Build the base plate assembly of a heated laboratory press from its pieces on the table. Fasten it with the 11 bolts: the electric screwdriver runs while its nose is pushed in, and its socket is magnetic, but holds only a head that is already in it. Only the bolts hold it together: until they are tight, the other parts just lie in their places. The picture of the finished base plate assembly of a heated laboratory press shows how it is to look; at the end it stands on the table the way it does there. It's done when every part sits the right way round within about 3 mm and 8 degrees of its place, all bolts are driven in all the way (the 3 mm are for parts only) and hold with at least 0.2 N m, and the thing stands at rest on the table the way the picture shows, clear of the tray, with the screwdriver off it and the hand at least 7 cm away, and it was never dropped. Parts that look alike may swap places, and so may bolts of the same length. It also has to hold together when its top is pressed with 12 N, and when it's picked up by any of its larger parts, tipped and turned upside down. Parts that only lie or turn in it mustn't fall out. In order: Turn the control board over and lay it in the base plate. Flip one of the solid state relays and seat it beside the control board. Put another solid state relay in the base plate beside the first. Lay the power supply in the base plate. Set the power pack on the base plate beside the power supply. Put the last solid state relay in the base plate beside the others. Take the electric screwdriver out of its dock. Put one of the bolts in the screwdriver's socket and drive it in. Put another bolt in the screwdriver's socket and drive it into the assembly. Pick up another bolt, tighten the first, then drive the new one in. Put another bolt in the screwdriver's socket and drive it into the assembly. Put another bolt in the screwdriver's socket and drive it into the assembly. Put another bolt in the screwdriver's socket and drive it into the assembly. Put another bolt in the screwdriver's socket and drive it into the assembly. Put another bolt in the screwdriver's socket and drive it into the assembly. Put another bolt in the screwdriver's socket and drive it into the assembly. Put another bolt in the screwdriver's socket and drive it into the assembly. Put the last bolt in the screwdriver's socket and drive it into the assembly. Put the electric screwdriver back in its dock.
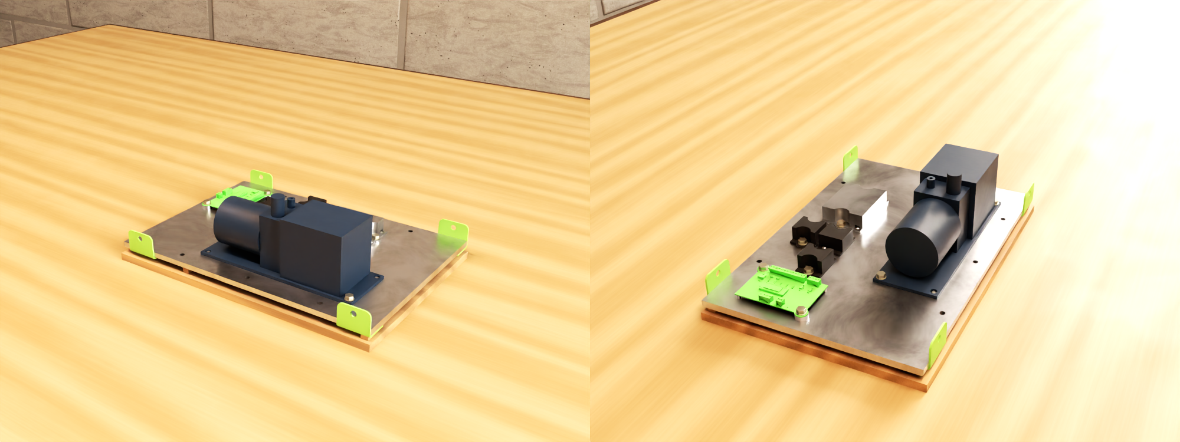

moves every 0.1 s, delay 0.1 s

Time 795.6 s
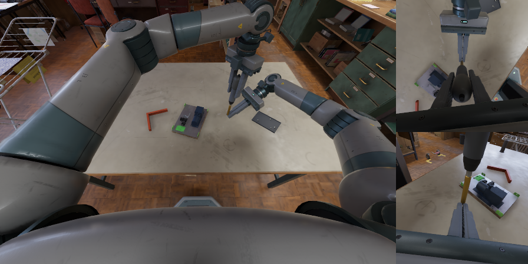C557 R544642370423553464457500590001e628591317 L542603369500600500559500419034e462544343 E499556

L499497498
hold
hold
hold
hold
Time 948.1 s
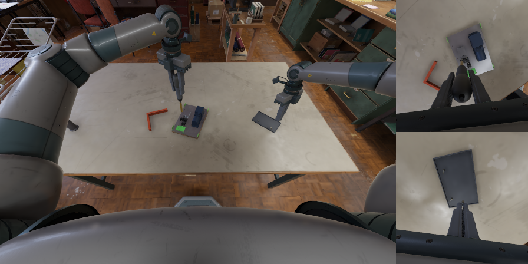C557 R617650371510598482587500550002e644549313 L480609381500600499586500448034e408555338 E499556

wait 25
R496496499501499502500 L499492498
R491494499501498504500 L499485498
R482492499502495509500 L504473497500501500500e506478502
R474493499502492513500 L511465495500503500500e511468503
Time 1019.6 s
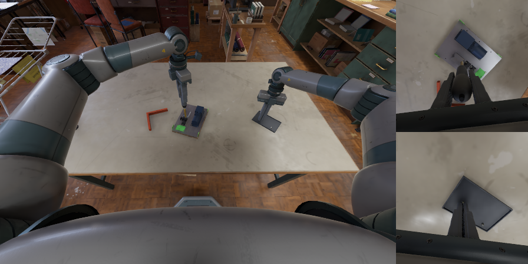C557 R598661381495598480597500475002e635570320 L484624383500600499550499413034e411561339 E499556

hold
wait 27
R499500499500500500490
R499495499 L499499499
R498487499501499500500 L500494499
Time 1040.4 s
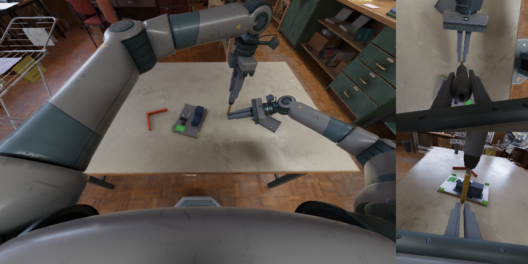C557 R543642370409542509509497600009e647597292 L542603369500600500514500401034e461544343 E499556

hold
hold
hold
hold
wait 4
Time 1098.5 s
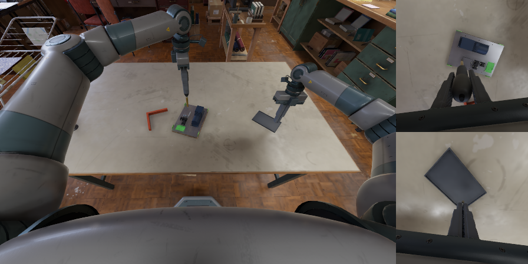C557 R613650368499598480600501499001e646581304 L487612394500600500513500401034e420550342 E499556

hold
hold
hold
R499499499 L499498499
hold
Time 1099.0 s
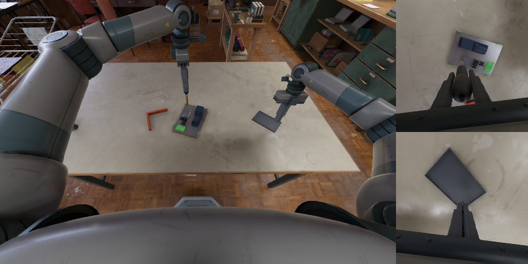C557 R613649368499598479600501499001e646581303 L487609394500600499513499401034e420549341 E499556

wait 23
R498498499500499500500 L499496499
R495496499501498502500 L500492499
R490493499502495504500 L500485499
R483492499503492509500 L501476498500499500500
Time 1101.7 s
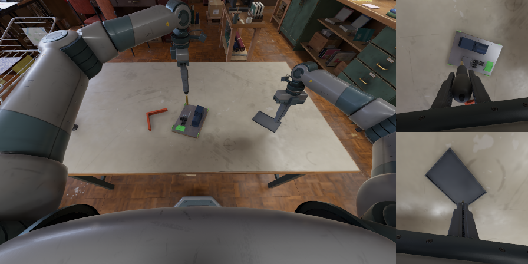C557 R613649368499598479600501500001e646581303 L487608394500600499513499401034e420548341 E499556

R477493499504488512500 L505469497500498500500
R473495500505486515500 L515468492500493500500
R471497500506484516500 L526473487500489500500
R470497500507484516500 L535482482500485500500
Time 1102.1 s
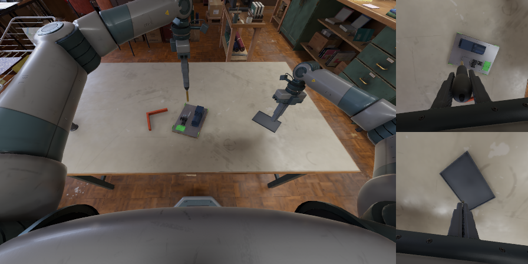C557 R606647368490598483598513512001e648581302 L489600393500600499516499401034e422544342 E499556

R470498499507484516500 L540489479500484500500
R470497499508485516500 L540493478500483500500
R470497499509485516500 L540494478500483499500
R470497499510485516500 L540495478500482499500
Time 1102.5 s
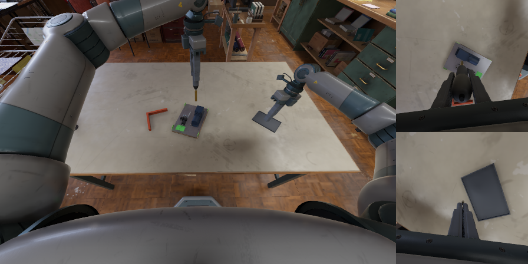C557 R598647368476596486592527530001e648583299 L500596388500600499531499405034e430541343 E499556

R470496500510485516500 L541495478500482499500
R470497500511485515500 L541495478500483500500
R469496501511485515500 L541495479500483500500
R469497501512486515500 L540495479501483500500
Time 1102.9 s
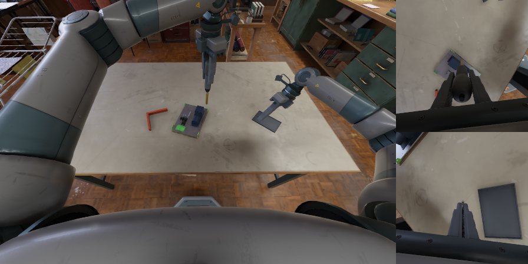C557 R588646368461592491579539548001e649586297 L514595382501600499550499414034e440540344 E499556

R469496501512486515500 L539494479501483499500
R470496501513487514500 L539494480501483499500
R471495500514487514500 L538495482500484499500
R471495500515487514500 L534495484500486499500
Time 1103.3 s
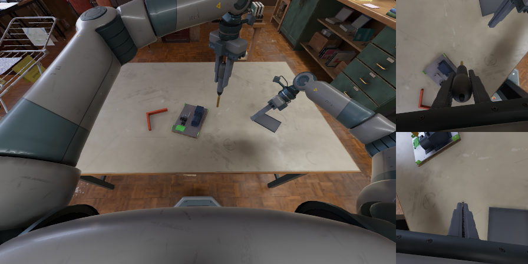C557 R577646369445583495559543568001e649590295 L529593374501600500568499427034e450538344 E499556

R471495499515488514500 L527496487500489500500
R471495499516488514500 L519496489500492500500
R470495500516489513500 L512497492500494500500
R470496500516489513500 L506498495
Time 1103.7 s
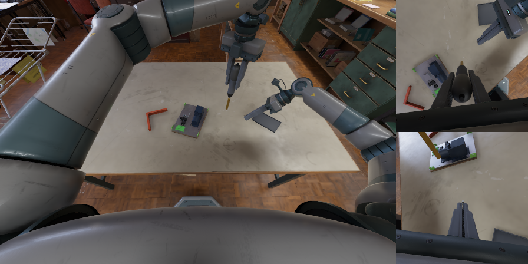C557 R568645369434575499544539581001e648595292 L539592371501600499577499437034e459537343 E499556

R470496500517490513500 L503499497
R471496500517490513500 L500505498
R471496500518491513500 L500511498
R471495500518491512500 L499514498
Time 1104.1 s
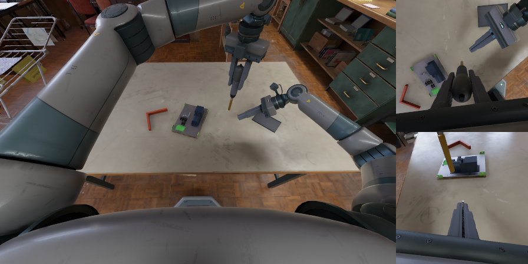C557 R559643369423564503527528592001e646601290 L542593369501600499580499440034e461537342 E499556

R473495499518492512500 L499513499
R475495499517493511500 L499508499
R478496498515494510500 L499504499
R482497499512496507500
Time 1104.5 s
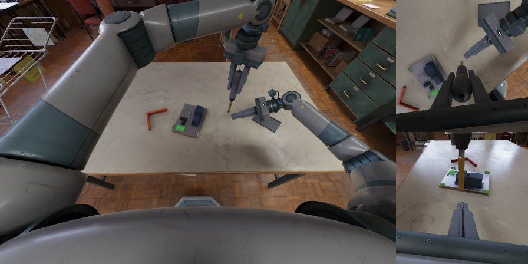C557 R549642370414551506514511598001e643609287 L542597369501600499580499440034e461540343 E499556

R487497499508497505500 L499500499
hold
hold
R498499499501500500500 L499499498
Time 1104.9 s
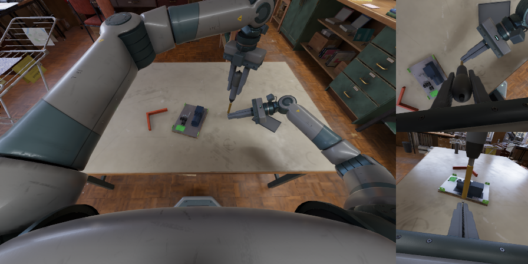C557 R544642370410542508509499600001e640613286 L542599369501600499580499440034e461540343 E499556

L499499498
hold
hold
hold
hold
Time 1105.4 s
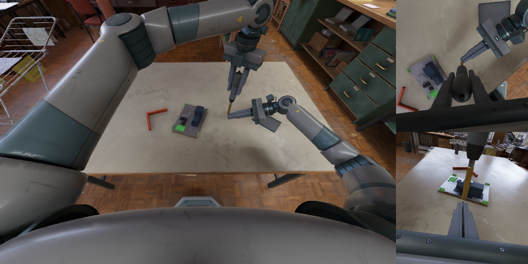C557 R543642370409542509509498600001e640613286 L542599369501600499580499440034e461541343 E499556

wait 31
L498499498
L498501498
L497502498501499499500
L497502498
L498502498501498499500
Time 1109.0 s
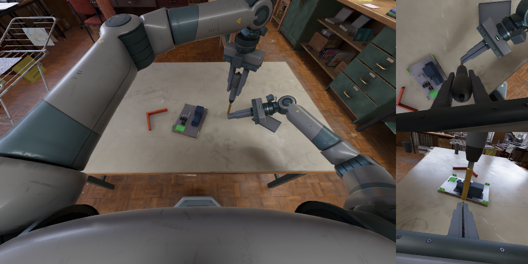C557 R544642370409542509509498600001e640613286 L542600369502600500580499440034e461541343 E499556

L498502497
L499502498
L499501499
L499500500
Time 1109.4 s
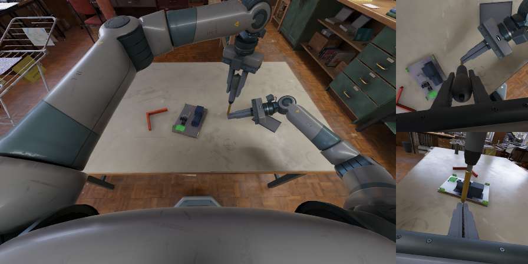C557 R544642370409542509509498600001e640613286 L542601369502600500581499442034e459542343 E499556

L499500500
L498499500
L497498498
L498498497
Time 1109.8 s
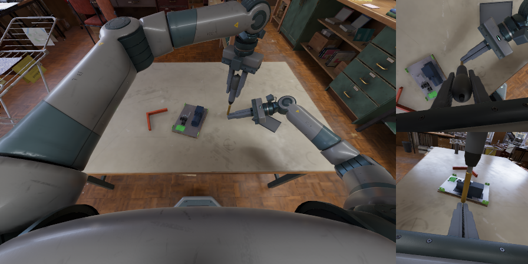C557 R544642370410542509509498600001e640613286 L542602369502600500581498442034e459542343 E499556

L499498497
R500498499 L501498498
L501499500
L499499501
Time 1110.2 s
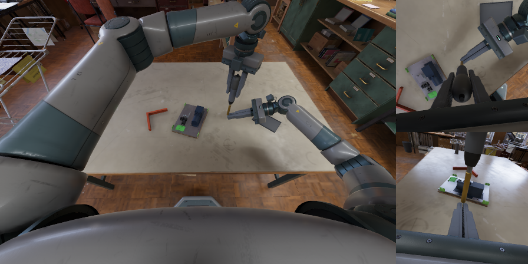C557 R544642369409542508508498600001e640613286 L542602369502600501581499442034e459542343 E499556

L497499501
hold
L498499499
L499499498501501501500
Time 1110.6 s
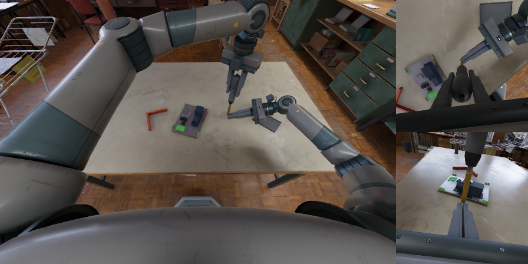C557 R544642370410542509509498600001e640613286 L541602369503600500581498442034e459543343 E499556

L500499498501503501500
L499499498501505501500
L499499499501506500500
L498499499501505500500
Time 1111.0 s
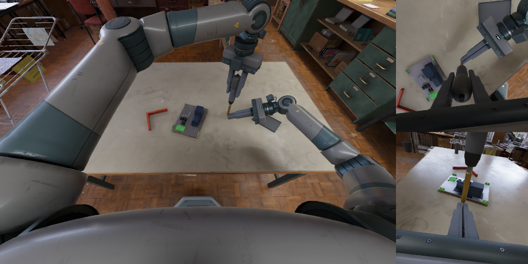C557 R544642370410542509509498600001e640613286 L542602369502600500580498439034e459542343 E499556

hold
hold
L499498499500501501500
hold
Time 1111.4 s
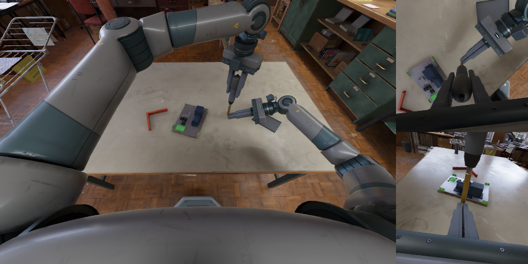C557 R544642370410542509509498600001e640613286 L542602369502600500577498436034e459543343 E499556

hold
hold
hold
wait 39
R499499499500500500514
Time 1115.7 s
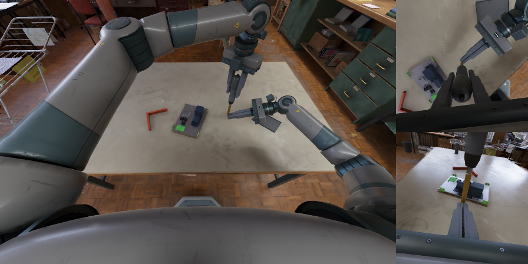C557 R544642370409542509509498600001e640613286 L542602369502600500576499435034e460543343 E499556

R499499499500500500508
R499499499500500500497 L499498498
hold
hold
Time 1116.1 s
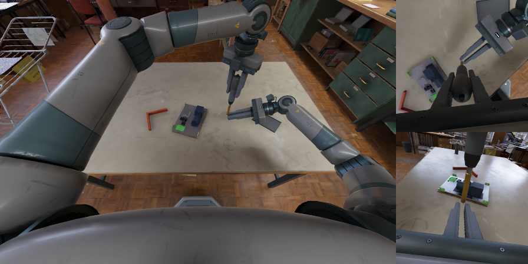C557 R544642370409542508509498600013e640613286 L542602369501600500576499435034e460542343 E499556

R499499498500500500497
hold
hold
hold
hold
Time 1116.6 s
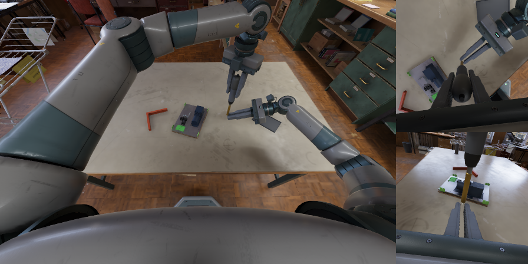C557 R544642369409541508509499600009e640613286 L542602369501600500576499435034e460542343 E499556

hold
hold
hold
hold
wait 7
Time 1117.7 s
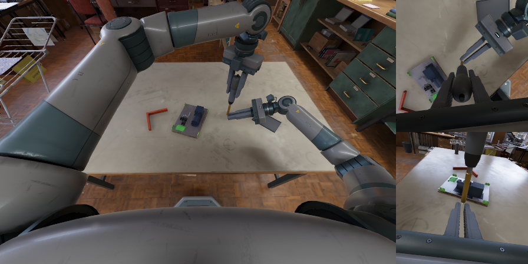C557 R544642369409541508509498600009e640613286 L542602369501600500576499435034e460542343 E499556

hold
hold
hold
hold
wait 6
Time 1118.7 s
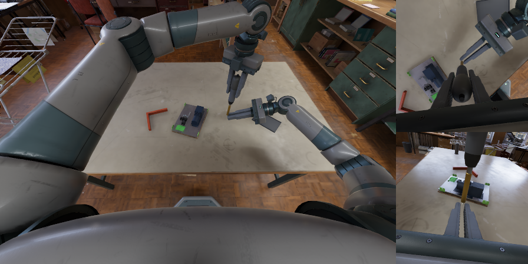C557 R544642369409541508509498600009e640613286 L542602369501600500576499435034e460542343 E499556

hold
R500499499
R505500499
R513500498500500499506
R522498496500500497500
R529495494500500493512 L499497499
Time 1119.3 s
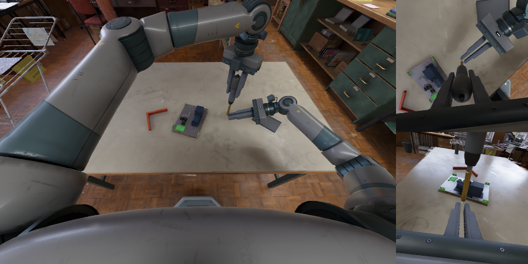C557 R545642369409542508509499600014e640613285 L542602369501600500576499435034e460542343 E499556

R539490493499500488500 L497491501
R548485492498500483512 L492486505
R555482492498500480500 L481487515
R557481493498500479509 L469492525
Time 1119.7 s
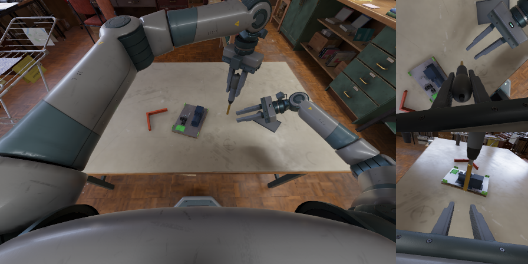C557 R557640368415552508508498600038e647605283 L541601370501600500576499435034e459541343 E499556

R553482494498500480500 L459496535
R547484496497500482503 L454498540
R536487497498500486500 L453498542
R525491497499499491500 L454499541500500501500
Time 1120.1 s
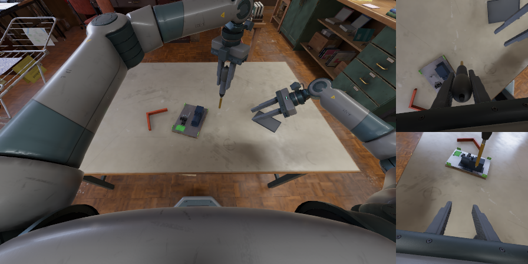C557 R576634366429570507508498600050e655591282 L529599380501600500576499435034e451541344 E499556

R514495497499499495500 L459505536
L467512529
R501498498500500499500 L479523517
L489530507
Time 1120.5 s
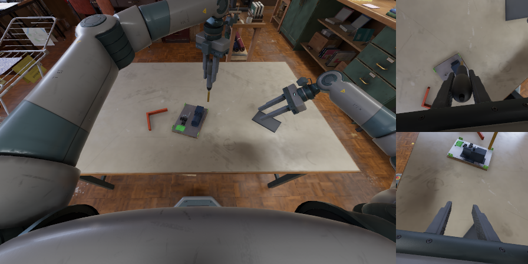C557 R583632366435576506508499600050e657587282 L515601393501600499576499435034e445542344 E499556

L494535499
L496535497
L496529497
L498522497
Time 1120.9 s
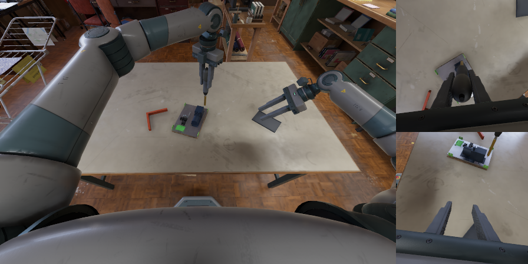C557 R583632366435576506508499600050e657587282 L512612395500600500576500435034e443549345 E499556

L498512498
L499506498
L499501499
L499500499
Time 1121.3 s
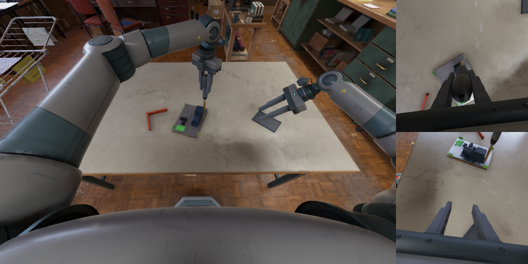C557 R583632366435576506508499600050e657587282 L512619394500600500576500435034e442552345 E499556

hold
L499499499
L499499499
hold
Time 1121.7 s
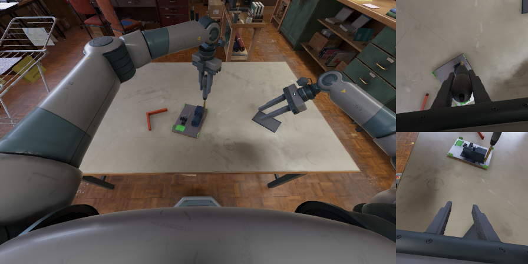C557 R583632366435576506508499600050e657587282 L512620394500600500576500435034e442553345 E499556

hold
L500498499
hold
hold
hold
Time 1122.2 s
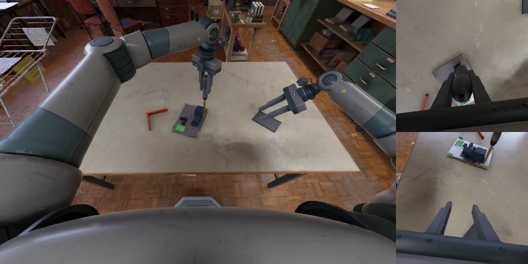C557 R583632366435576506508499600050e657587282 L512620395500600500576500435034e443553345 E499556

hold
hold
hold
hold
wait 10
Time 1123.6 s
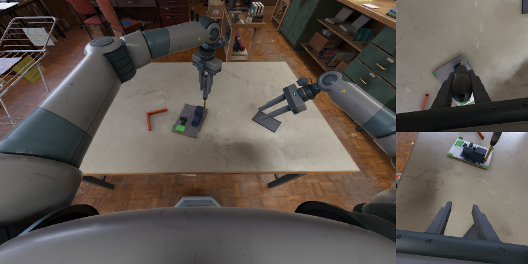C557 R583632366435576506508499600050e657587282 L512620395500600500576500435034e443553345 E499556

hold
hold
hold
hold
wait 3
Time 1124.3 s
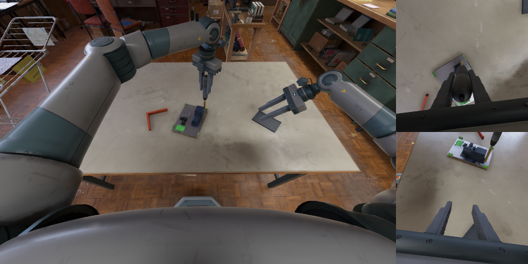C557 R583632366435576506508499600050e657587282 L512620395500600500576500435034e443553345 E499556

hold
hold
hold
hold
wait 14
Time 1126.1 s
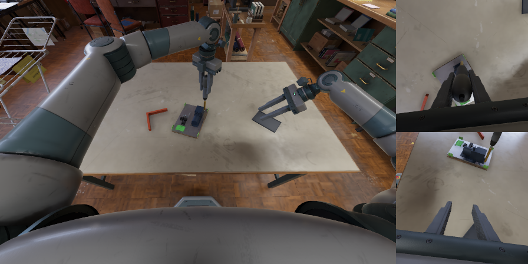C557 R583632366435576506508499600050e657587282 L512620395500600500576500435034e443553345 E499556

hold
hold
hold
hold
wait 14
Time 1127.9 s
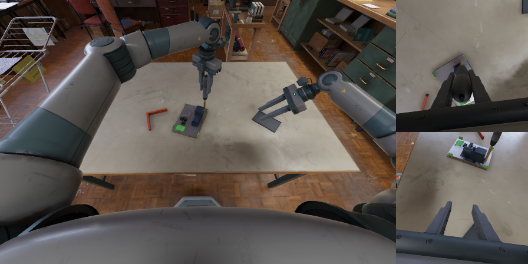C557 R583632366435576506508499600050e657587282 L512620395500600500576500435034e443553345 E499556

hold
hold
hold
hold
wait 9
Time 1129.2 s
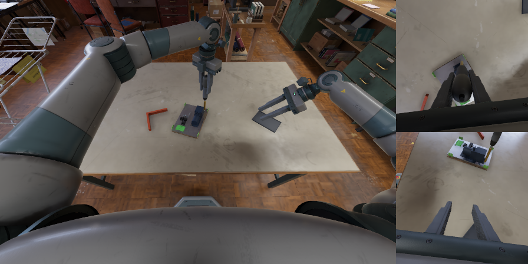C557 R583632366435576506508499600050e657587282 L512620395500600500576500435034e443553345 E499556

hold
hold
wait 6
L498498498
hold
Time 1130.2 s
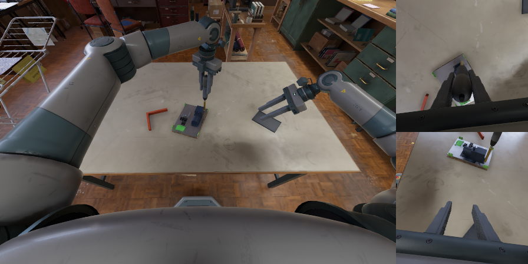C557 R583632366435576506508499600050e657587282 L512620395500600500576500435034e443553345 E499556

L497499498
L497499498
L497499498
L497499498
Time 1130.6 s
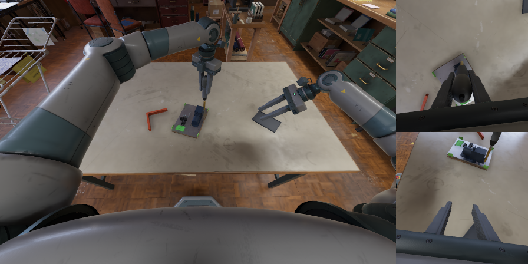C557 R583632366435576506508499600050e657587282 L512620394500600500576500435034e442553345 E499556

hold
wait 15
L499498498
L498499497
hold
